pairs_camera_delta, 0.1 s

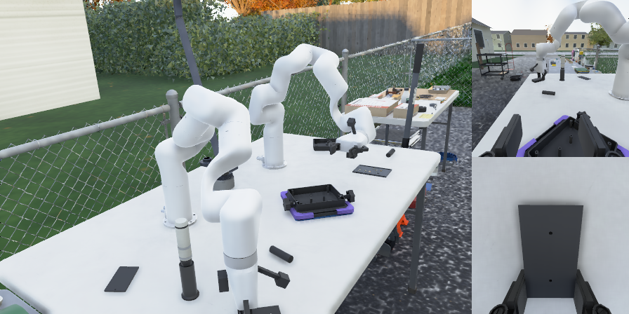R 22 371 925, 7 94 32, 10 32 -94, 50. L 400 -23 1475, -60 29 -74, -80 -15 59, 66. Camera 677, -7 -94 -32

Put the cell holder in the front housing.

R: position x=+0 y=-4 z=-1 rotation rx=+0.0 ry=+0.0 rz=+0.0 grip=-9 | L: position x=-1 y=+0 z=+0
